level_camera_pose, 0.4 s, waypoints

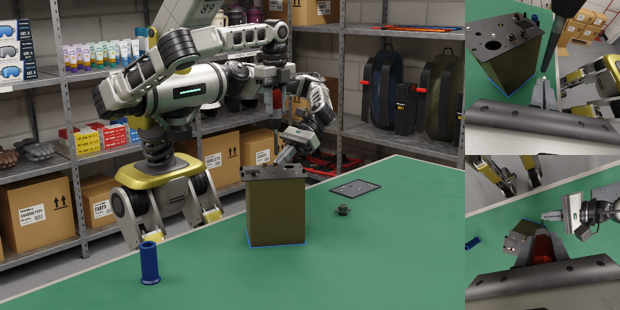R 106 336 1497, 0 100 0, 81 0 59, 33. L 114 498 1510, -68 54 -50, -59 0 81, 2. Base. Camera 1420, -1 30 95, 100 4 0
R527584624500600500581500559033 L528624627432554450441500581002 B500500500

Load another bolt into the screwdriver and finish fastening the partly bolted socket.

R526587626500600500580500559023 L528624627432554450441500581000
